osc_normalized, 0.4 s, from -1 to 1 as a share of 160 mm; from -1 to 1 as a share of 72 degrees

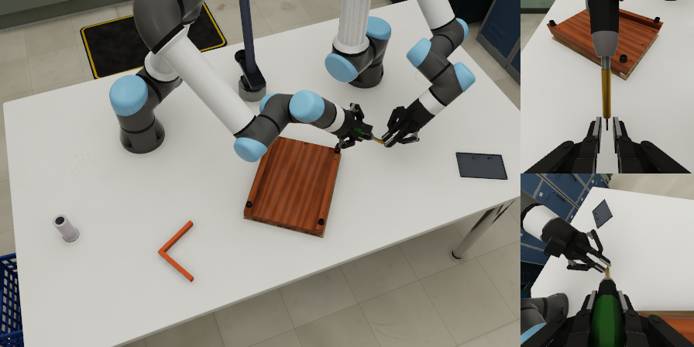R 422 182 184, -3 70 -71, 60 -56 -58, 28. L 421 309 89, -1 -64 -77, -100 1 0, 16. Camera 1102 -385 1228, -52 19 -83, 35 94 0

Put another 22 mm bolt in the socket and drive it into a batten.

[0.001, -0.033, 0.027, 0.000, 0.000, 0.000, 1.00, 0.005, 0.031, 0.037, 0.000, 0.000, 0.000, 0.63]
